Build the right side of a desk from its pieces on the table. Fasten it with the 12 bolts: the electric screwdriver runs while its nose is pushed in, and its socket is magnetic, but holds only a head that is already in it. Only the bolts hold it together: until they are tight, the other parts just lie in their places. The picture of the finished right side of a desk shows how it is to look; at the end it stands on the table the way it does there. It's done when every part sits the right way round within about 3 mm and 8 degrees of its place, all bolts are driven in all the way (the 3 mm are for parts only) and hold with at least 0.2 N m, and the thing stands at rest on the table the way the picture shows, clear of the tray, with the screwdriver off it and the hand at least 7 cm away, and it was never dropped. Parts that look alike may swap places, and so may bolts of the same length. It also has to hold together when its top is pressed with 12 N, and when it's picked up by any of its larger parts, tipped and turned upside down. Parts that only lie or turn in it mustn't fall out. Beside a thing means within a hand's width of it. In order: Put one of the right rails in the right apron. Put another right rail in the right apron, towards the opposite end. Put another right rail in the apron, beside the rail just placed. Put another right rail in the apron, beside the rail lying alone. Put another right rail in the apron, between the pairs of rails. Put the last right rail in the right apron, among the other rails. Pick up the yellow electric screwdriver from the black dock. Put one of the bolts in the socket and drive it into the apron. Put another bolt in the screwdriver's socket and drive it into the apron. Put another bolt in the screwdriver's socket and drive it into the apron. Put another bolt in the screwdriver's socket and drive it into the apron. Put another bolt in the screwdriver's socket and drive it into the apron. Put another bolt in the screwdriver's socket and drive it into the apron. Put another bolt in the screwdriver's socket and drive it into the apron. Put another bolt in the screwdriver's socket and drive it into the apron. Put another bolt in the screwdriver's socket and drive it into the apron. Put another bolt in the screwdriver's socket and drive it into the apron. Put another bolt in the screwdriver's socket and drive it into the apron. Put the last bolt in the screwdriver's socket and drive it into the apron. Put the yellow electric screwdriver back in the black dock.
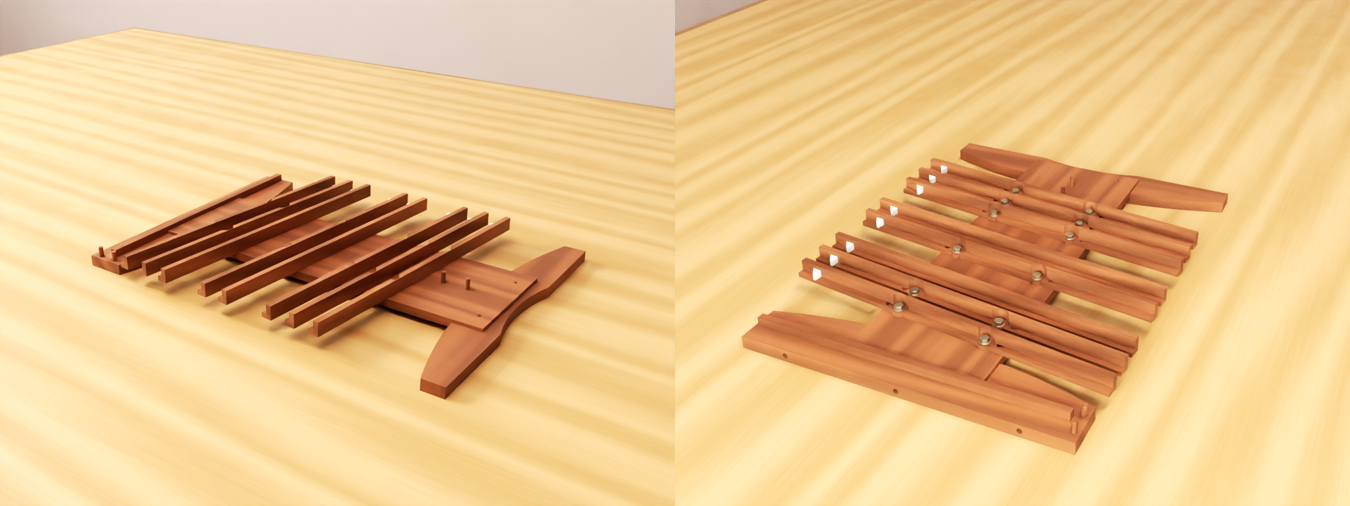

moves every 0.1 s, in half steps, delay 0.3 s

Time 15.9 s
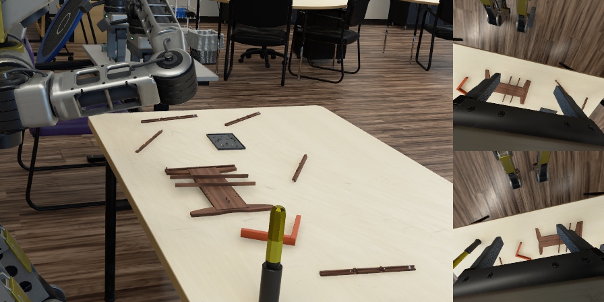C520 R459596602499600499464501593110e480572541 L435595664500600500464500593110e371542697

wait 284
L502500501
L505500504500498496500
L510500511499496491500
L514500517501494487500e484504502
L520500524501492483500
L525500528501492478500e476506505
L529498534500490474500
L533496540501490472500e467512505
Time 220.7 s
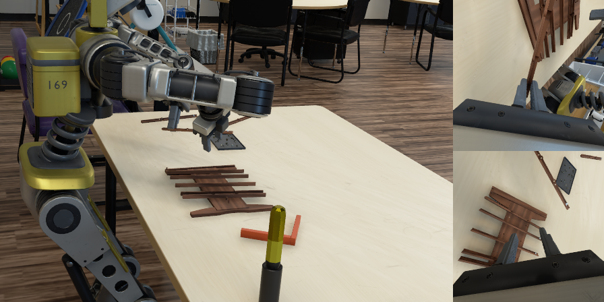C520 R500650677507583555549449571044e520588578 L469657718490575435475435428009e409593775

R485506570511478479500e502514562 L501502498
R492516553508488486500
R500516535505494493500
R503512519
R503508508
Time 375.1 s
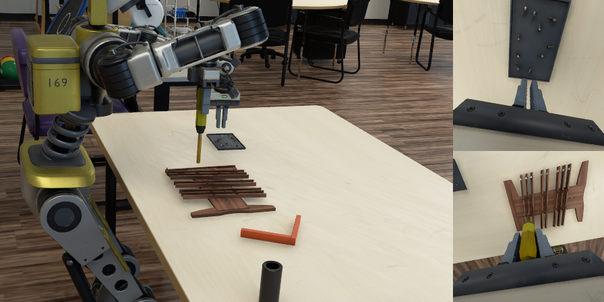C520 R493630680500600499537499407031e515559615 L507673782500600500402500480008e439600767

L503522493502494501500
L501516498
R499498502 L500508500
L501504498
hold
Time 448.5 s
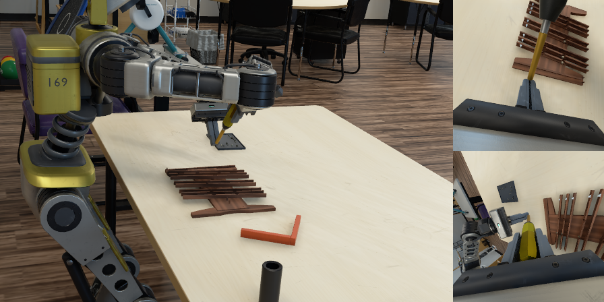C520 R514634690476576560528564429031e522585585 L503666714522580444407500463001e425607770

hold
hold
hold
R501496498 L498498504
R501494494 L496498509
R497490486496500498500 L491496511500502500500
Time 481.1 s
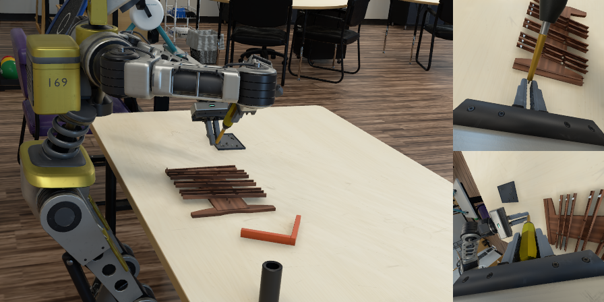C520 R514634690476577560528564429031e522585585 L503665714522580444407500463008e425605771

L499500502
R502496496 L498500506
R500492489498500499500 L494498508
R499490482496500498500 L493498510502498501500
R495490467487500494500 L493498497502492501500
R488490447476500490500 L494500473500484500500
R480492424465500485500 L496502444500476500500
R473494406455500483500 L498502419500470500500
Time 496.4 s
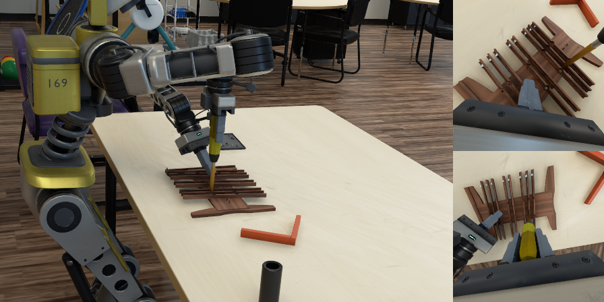C520 R504638649500600500537500407031e518567581 L502674675551576460438500421000e437625758

R499478502 L499490508500498504500
R501488503 L497478516499496506514
L500474535497490512510
L502478557498482519500
L501488579498474525500e481458529
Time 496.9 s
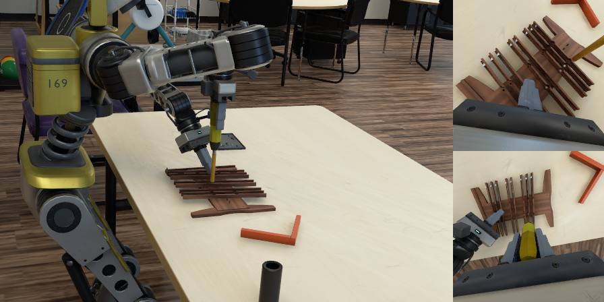C520 R503630649501600499537499407031e517563580 L502672676550577461439499421000e437624758

L499500593497468532500
L498506601498464534500
L497504603499462532500
L496500605502462531500
L495502607504462530500
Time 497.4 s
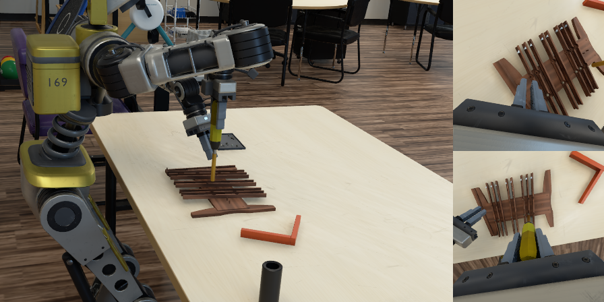C520 R504630649501600499537499407031e517563580 L502669695539586469460486410010e433615765

L495504607505460528500
L497504608506460527500
L496504605508458527500e499478508
L494504604509458525500
L493504602511460524500
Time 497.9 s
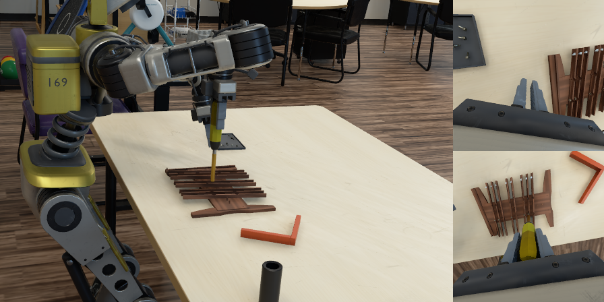C520 R504630649501600499537499407031e517563580 L501669723523596482500481402010e427609769

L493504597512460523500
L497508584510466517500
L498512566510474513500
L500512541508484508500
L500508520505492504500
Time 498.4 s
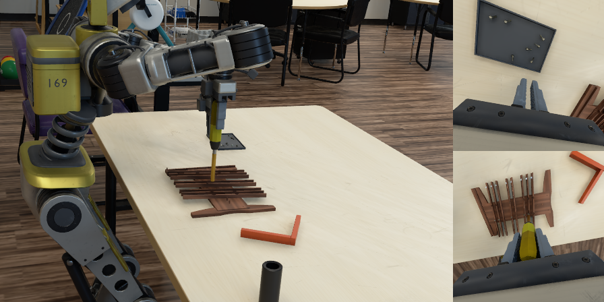C520 R504630649501600499537499407031e517563580 L499670751505600496540494408010e427604770

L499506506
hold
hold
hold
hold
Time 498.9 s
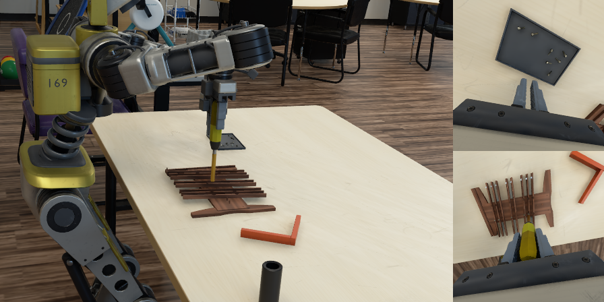C520 R504630649501600499537499407031e517563580 L499673758499600500549500413010e429605770

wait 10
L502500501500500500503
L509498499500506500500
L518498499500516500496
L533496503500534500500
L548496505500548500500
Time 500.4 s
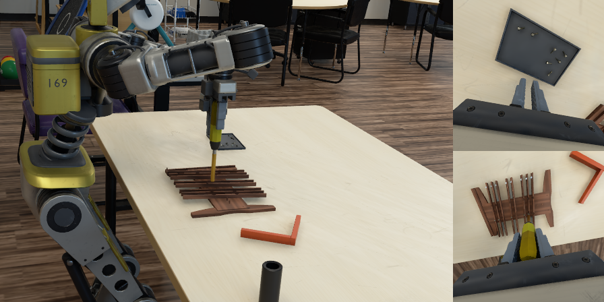C520 R503630649501600499537499407031e517563580 L499673758500600500549500413013e429605770

L550498504500552500500
L543502501500546500500
L530504500501530498500
L515506500501516498500
L504504500
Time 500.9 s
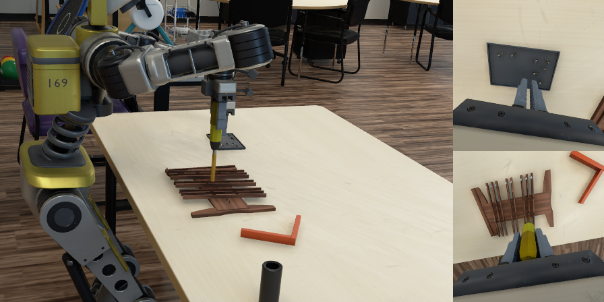C520 R504630649501600499537499407031e517563580 L510672759499600500514500401008e438605766

hold
hold
L500500500
hold
hold
hold
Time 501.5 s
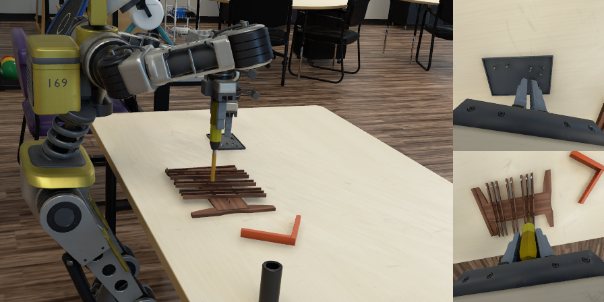C520 R504630649501600499537499407031e517563580 L513673759500600500503500400008e442605764

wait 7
L502504501499498502500
L506508501499496502500
L509514499499494502500
L511520500501490503500
L511522500501490503500
L510520502501492503500
L506516501
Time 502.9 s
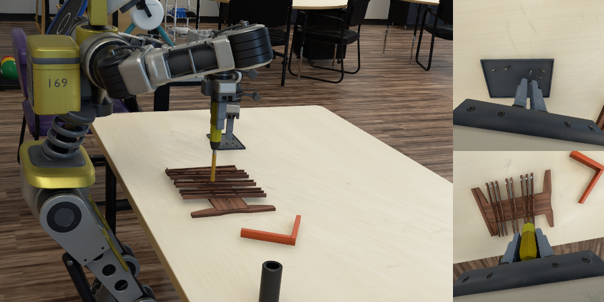C520 R504630649501600499537499407031e517563580 L514675759498600500507500400008e444606763

L502512501
L500506500
L500504500
L500502500500500500492
R500498500
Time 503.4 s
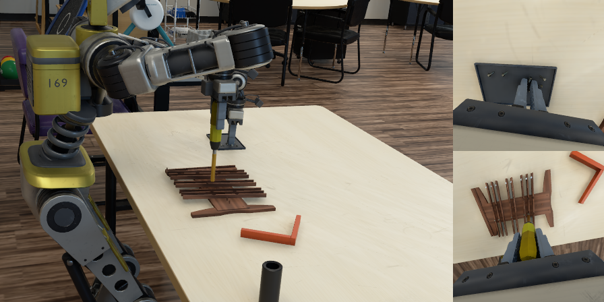C520 R504630649501600499537499407031e517563580 L516680759497600500512500401008e447608760

hold
hold
hold
hold
hold
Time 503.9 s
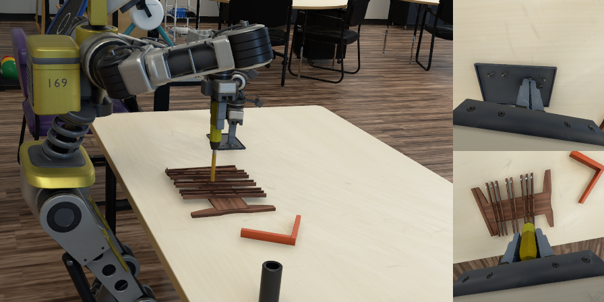C520 R503630649501600499537499407031e517563580 L516680759497600500512500401001e447608759

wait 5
R501498503502500501500
R503500512506500502500 L498496499
R508502527513500506500 L497490497
R514504549523500508500 L494480489496506498500
R519506571534500512500 L492472477493514497500
R524510591541500516500 L487472464485528494500
R529512600547500518500 L482478451479542489500
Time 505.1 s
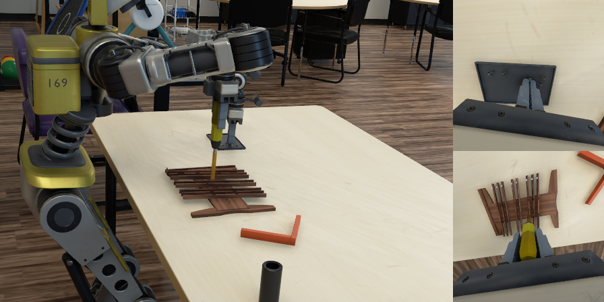C520 R505630653498600506537507407031e517564580 L516678759497600500511500401001e447608760

R528508601549500519500e512552512 L475486441475556483500
R527506594547500518500 L474488434472566475500
R523502579538502514500 L473490432471570470500
R515502561528502510500 L471492431471570466500
R508498536519500506500 L472490429474568460500
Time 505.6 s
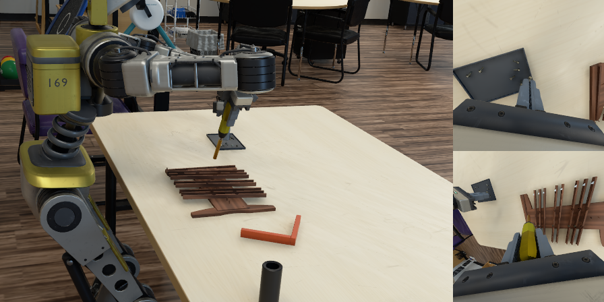C520 R511633678482588544532548418031e520576582 L511672746505598483473485405001e439607765

R502496516 L472488429477564457500
L476490435481556459500
R499498502502500501500 L479492447485546463500
L485494463490530474500
R500498500 L492494477494518484500
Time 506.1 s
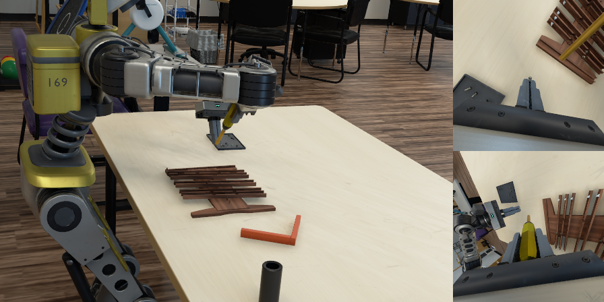C520 R514634689477577559528564428031e522585585 L504670730517588456422485440001e425610769

L497498492497508492500
hold
L500500500
hold
hold
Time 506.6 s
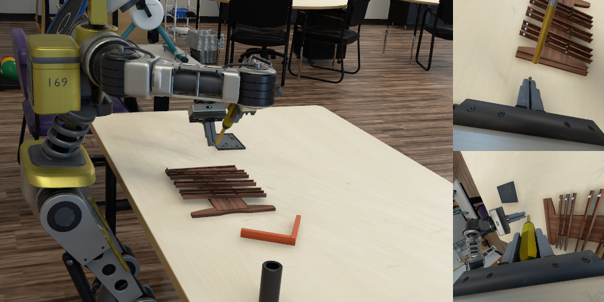C520 R514634690476577560528564428031e522585585 L501669721522580444407500463001e420613769

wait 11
L502500496
L501500492
L504498486
L505498483
L506496481
